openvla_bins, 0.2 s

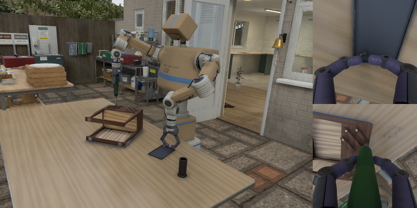R -283 -115 1662, -5 96 28, 16 -27 95, 23, tips 0 -19 145, 0 20 146. L 81 258 1407, -3 96 28, -88 -16 44, 10, tips 0 14 130, 0 -13 130. Base. Camera 654, 4 -96 -28

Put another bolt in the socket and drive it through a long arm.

128 128 128 128 128 128 16 128 128 128 128 128 128 129 128 127 126 175 142 20 128 128 128 128 128 128 128 128 128
